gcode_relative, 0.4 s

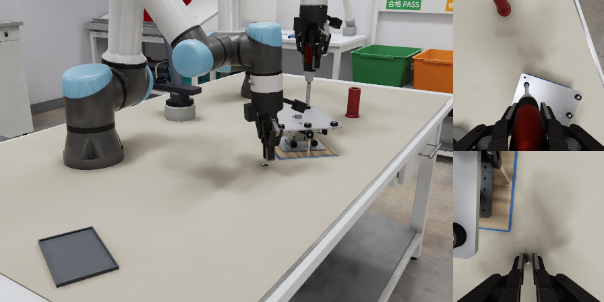R 450 -214 43, 5 5 -100, 77 -64 0, 13. L 417 79 216, 2 -1 -100, 88 -47 3, 38. Camera 962 -1166 433, -52 78 -34, 83 56 0

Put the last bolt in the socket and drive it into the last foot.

T1 G91 G1 X0.4 Y0.8 Z-14.0
T2 G91 G1 X0.0 Y0.0 Z0.0 A0.0 B0.0 C0.0 S28.0
